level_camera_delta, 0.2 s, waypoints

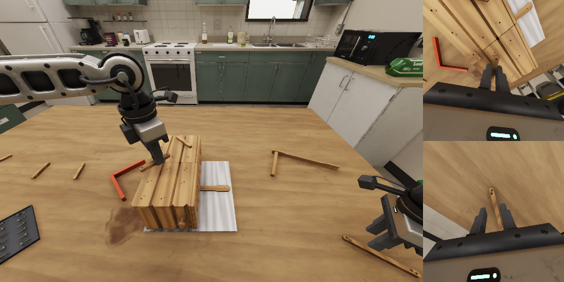R 394 411 143, -2 100 0, 56 2 83, 31. L -138 278 279, 6 100 0, 64 -4 -77, 10. Base. Camera 477, 0 62 78, 100 0 0

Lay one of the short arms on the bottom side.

R504502497501499498500 L497519499499491506490 B500500500
